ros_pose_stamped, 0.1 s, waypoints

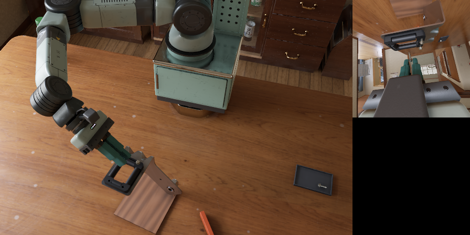R 475 -85 250, 16 78 -61, -98 19 -2, 11. Camera 923 170 1002, -62 -16 -77, -26 96 1
pose: {position: {x: 0.4746, y: -0.0845, z: 0.2504}, orientation: {x: -0.575, y: 0.688, z: 0.276, w: 0.345}}
gripper: {position: 0.0107}

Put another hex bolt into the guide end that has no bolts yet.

pose: {position: {x: 0.4810, y: -0.0824, z: 0.2504}, orientation: {x: -0.578, y: 0.688, z: 0.273, w: 0.343}}
gripper: {position: 0.0000}
